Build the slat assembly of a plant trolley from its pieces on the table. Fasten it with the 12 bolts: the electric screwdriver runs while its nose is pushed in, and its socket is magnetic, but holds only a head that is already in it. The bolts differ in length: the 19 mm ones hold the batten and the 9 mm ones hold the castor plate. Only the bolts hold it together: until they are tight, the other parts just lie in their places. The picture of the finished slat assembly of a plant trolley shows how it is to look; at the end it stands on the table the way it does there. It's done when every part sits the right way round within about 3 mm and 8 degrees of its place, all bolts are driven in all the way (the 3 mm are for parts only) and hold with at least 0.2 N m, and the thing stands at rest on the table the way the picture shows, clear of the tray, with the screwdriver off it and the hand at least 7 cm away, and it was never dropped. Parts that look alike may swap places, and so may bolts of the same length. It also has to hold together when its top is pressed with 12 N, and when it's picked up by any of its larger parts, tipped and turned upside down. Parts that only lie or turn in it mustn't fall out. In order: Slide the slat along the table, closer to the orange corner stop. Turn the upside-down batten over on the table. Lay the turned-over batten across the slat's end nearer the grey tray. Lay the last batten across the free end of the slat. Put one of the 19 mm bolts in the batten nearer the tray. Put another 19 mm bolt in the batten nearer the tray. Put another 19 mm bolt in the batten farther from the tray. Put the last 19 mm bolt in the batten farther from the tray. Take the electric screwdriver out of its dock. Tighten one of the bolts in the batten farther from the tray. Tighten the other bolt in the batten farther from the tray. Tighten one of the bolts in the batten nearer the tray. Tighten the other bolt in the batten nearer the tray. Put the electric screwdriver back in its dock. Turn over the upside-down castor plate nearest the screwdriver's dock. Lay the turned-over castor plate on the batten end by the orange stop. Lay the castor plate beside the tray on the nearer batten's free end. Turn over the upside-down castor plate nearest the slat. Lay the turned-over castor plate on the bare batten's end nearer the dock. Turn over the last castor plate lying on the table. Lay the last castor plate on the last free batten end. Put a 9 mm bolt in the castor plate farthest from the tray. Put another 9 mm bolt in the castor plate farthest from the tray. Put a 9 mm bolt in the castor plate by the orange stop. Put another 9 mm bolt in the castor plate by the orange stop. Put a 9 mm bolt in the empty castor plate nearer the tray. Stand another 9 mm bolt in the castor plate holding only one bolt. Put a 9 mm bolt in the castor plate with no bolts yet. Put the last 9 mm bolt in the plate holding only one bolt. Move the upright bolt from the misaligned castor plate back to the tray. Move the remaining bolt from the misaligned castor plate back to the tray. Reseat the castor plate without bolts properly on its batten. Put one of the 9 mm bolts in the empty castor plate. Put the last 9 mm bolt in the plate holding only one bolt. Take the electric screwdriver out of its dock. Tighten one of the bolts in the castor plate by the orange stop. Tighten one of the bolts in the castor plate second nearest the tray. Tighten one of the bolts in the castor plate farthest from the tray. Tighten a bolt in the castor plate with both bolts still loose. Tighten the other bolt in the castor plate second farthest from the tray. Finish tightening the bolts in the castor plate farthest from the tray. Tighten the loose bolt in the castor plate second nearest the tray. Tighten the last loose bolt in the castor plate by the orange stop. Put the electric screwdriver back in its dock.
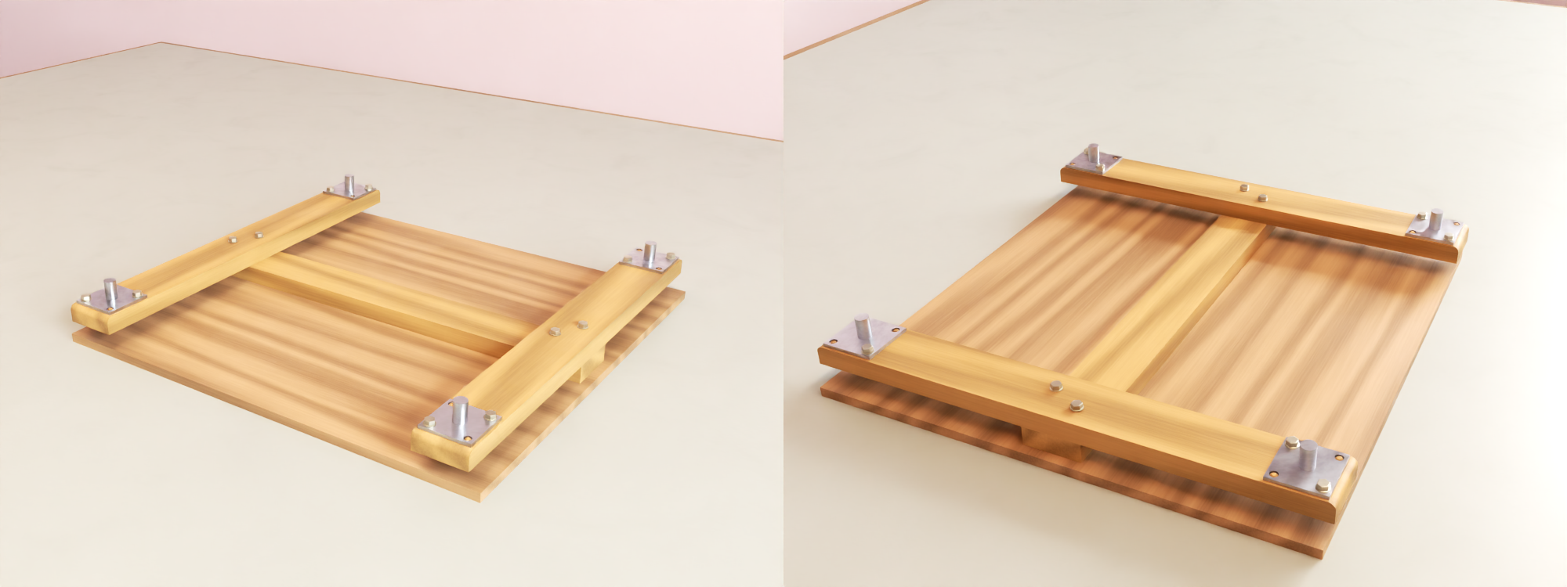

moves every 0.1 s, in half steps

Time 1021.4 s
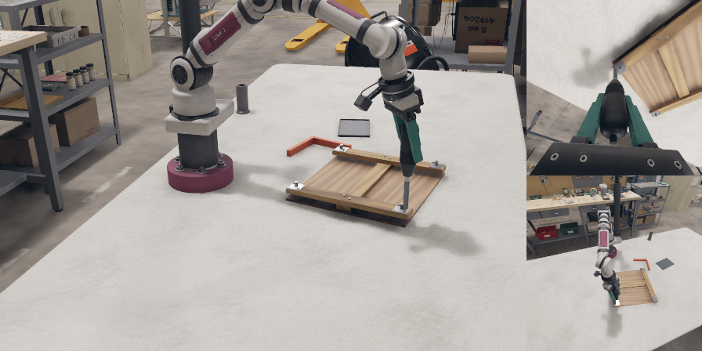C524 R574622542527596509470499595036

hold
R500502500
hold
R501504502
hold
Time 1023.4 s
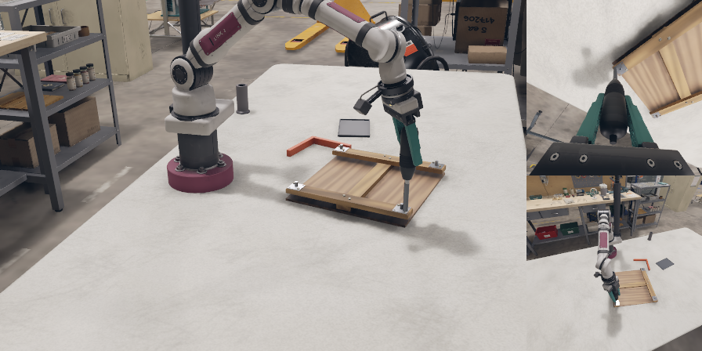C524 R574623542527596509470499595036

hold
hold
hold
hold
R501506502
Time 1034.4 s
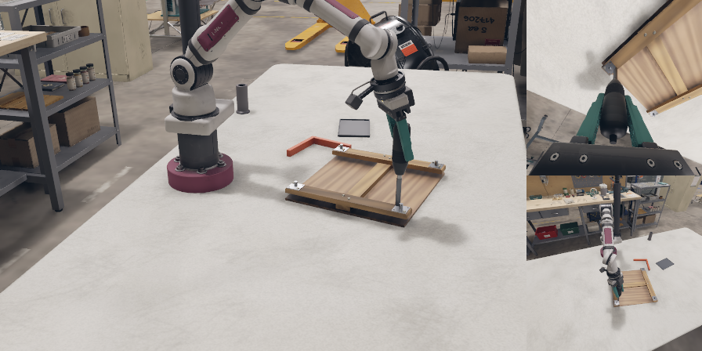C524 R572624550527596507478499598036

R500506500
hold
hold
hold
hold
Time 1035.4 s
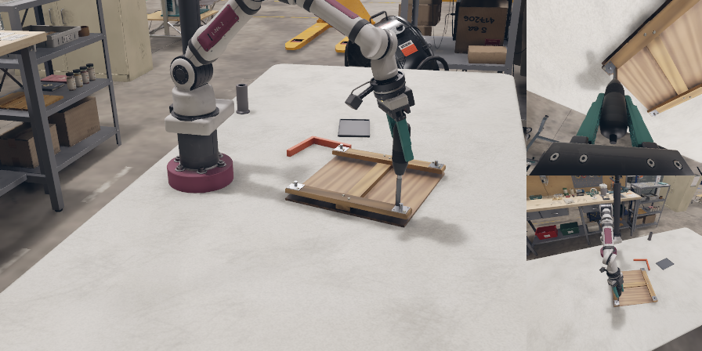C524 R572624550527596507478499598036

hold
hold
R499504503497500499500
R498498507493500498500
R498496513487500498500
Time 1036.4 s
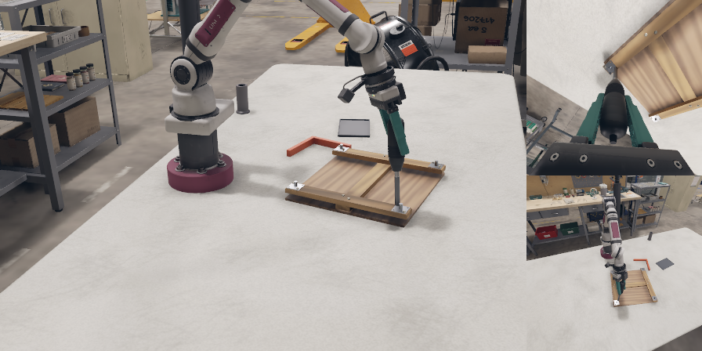C524 R570624554530595493478514597036

R503494482516500505500
R506492479518502505500
R506494479520500502500
R506494479517500501500
R503492489
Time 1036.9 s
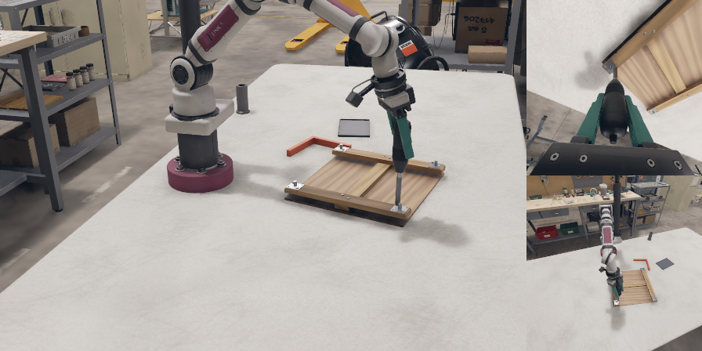C524 R572622549527596509478497598036

R501486502497500499500
R500482506
R502480508
R514478517
R527474531
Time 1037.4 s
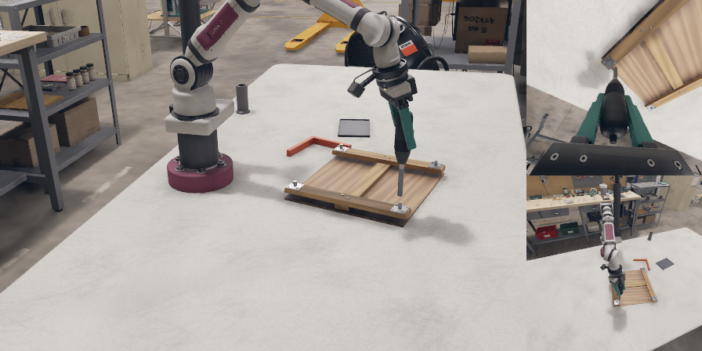C524 R574618552527596507478499598036

R543474549
R556476564
R562478577
R564482583
R564490583
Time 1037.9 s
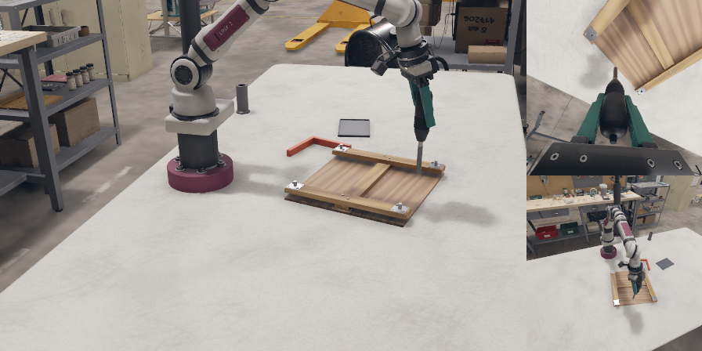C524 R588613571526596507478499598036

R563496581
R564500583
R562502583
R556506579
R547508569
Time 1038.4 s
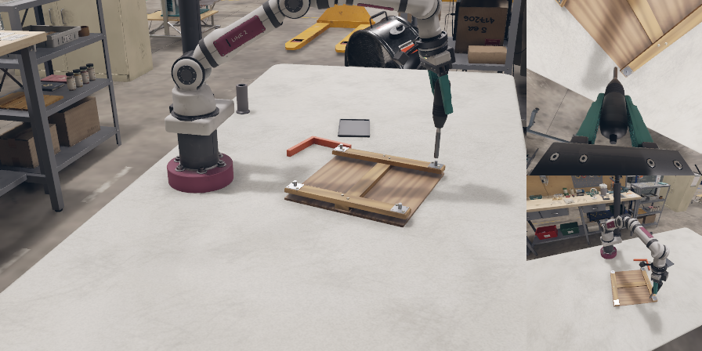C524 R604614593526596507478499598036

R533508552
R522508535
R510504520
hold
R500498500
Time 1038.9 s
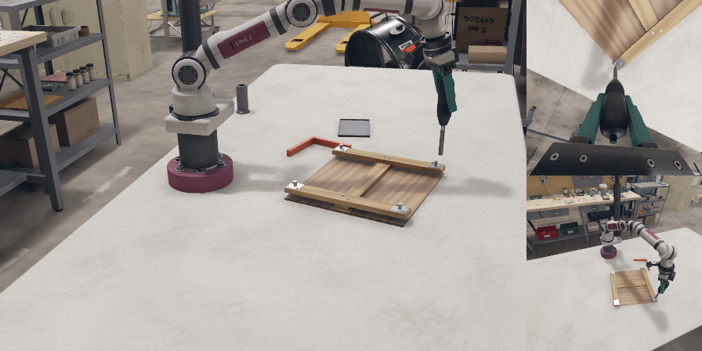C524 R607615600527596507478499598036

hold
hold
R500498500
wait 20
R500504500
R499510498
R499516498
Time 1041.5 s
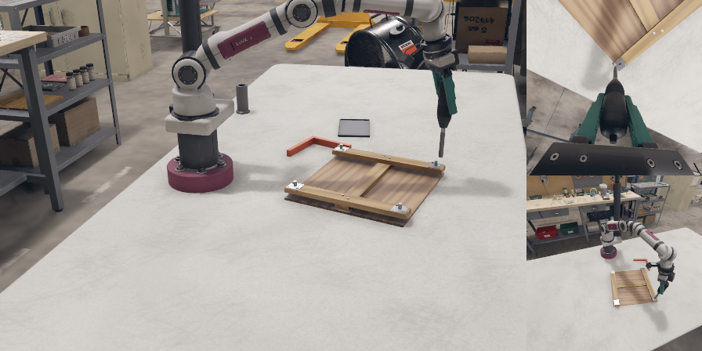C524 R608617600527596507478499598036

R499520498
R497518499
R497514499
R497510499
R497508499
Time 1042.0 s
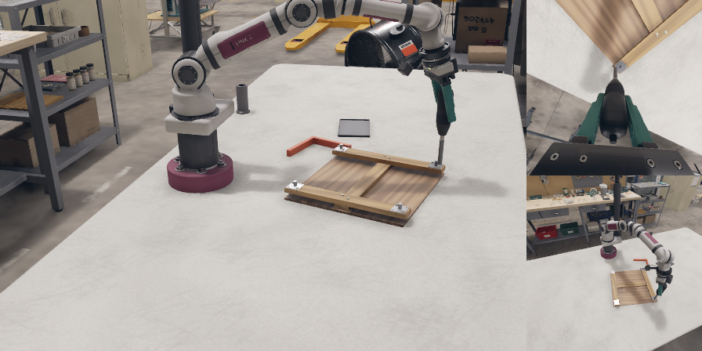C524 R607621599527596507478499598036

R497504499
R500502500
hold
R500502500
hold
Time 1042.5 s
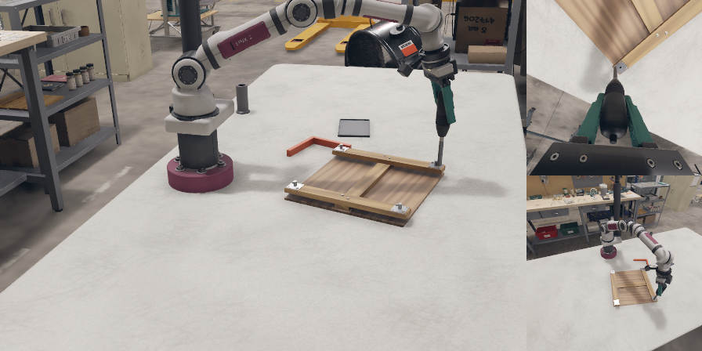C524 R607622599527596507478499598036

R498504501
hold
R498506501
R499506498
hold
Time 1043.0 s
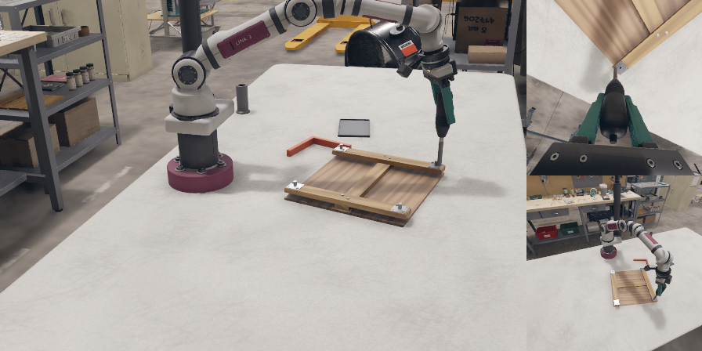C524 R607622599527596507478499598036

R500506500
R501508502
R501510502
hold
R502508499
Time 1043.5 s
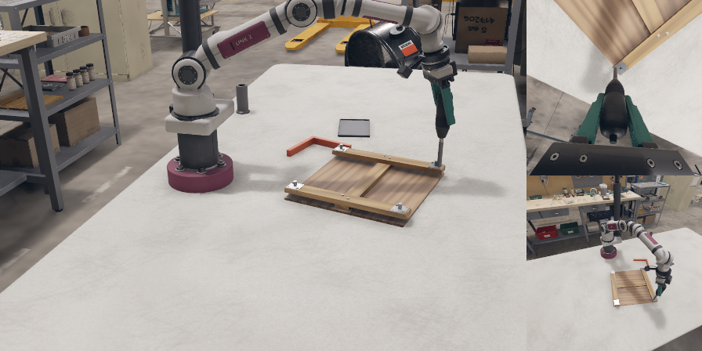C524 R607623599527596507478499598036

hold
R500508500
hold
hold
hold
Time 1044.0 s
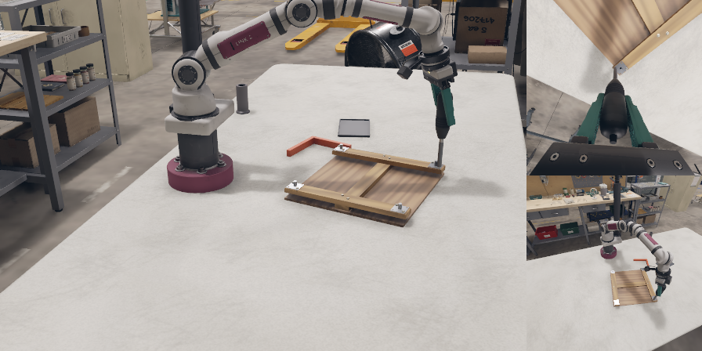C524 R607623599527596507478499598036

hold
hold
hold
hold
hold
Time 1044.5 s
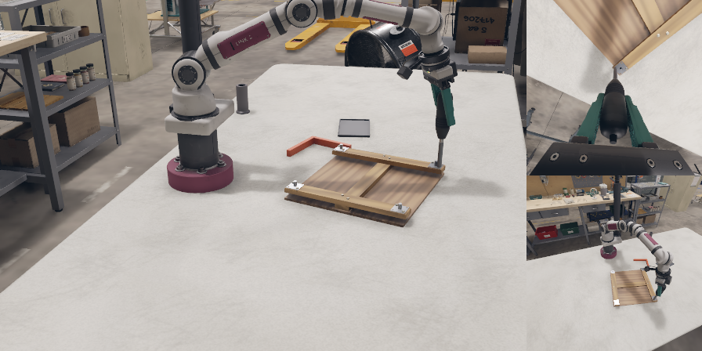C524 R607623599527596507478499598036

hold
hold
hold
hold
hold
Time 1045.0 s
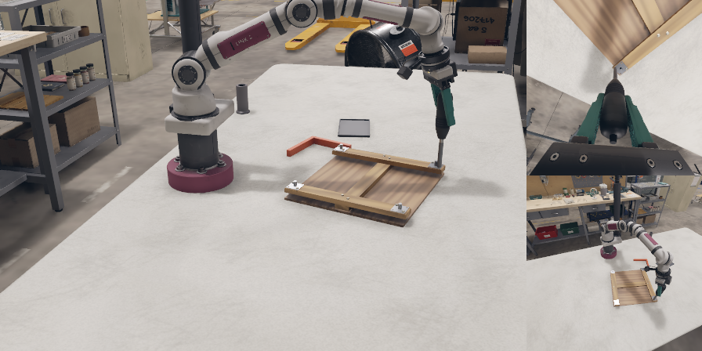C524 R607623599527596507478499598036

hold
hold
R501506502
hold
hold
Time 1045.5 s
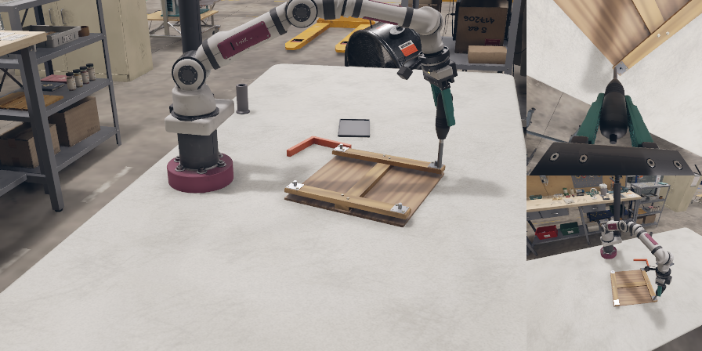C524 R607624599527596507478499598036

R500506500
hold
hold
hold
R500506500
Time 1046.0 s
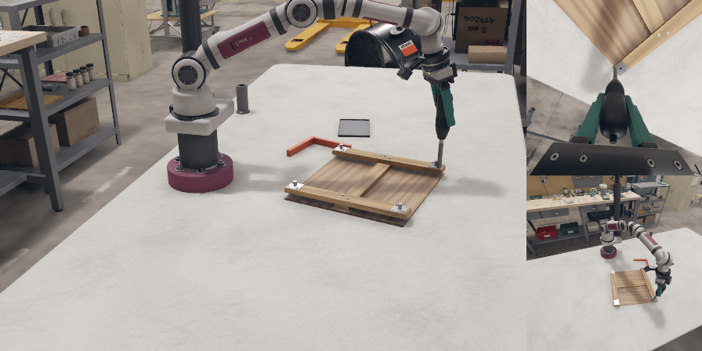C524 R607624599527596507478499598036

hold
hold
R500506500
hold
hold
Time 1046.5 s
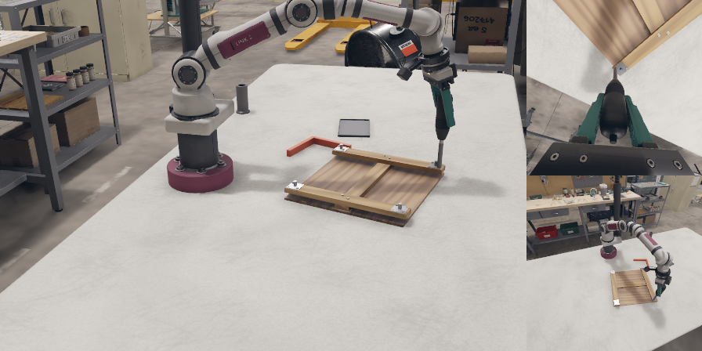C524 R607624599527596507478499598036

hold
hold
R500506500
hold
R500508500
